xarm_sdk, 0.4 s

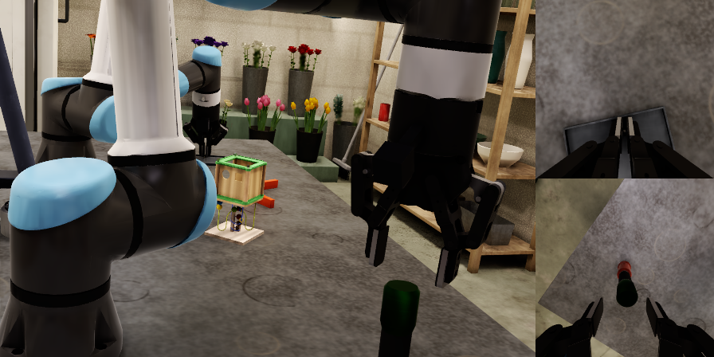R 370 -684 231, 0 0 -100, -64 77 0, 59. L 436 575 31, 11 29 -95, 93 -36 0, 6. Camera 67 -1169 439, 30 92 -26, 95 -28 10
right.set_servo_cartesian([370.5, -684.2, 231.0, 179.8, 0.1, -140.0])
right.set_gripper_position(583)
left.set_servo_cartesian([436.2, 575.0, 30.9, -179.8, -18.1, 68.6])
left.set_gripper_position(59)

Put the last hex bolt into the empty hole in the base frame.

right.set_servo_cartesian([370.5, -684.2, 231.1, 179.8, 0.1, -140.0])
left.set_servo_cartesian([436.2, 573.7, 39.4, -179.7, -18.0, 68.9])
left.set_gripper_position(0)
